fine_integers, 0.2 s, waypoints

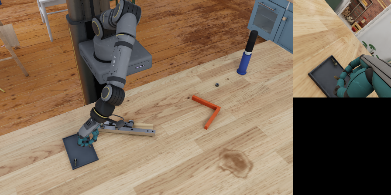R 509 -275 38, 0 -7 -100, 3 -100 7, 0, tips 15 34 89, 16 46 91, 5 38 53. Base. Camera 1116 -384 846, -62 36 -70, 49 87 1
50885,-27542,3758,30703,488,20,0,1518,3358,8921,1603,4638,9076,542,3802,5287,0,0,0

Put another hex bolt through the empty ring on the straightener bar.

50319,-24498,5322,29663,4208,-2791,0,1487,3573,8806,1662,4340,8885,544,3804,5279,1,0,-1
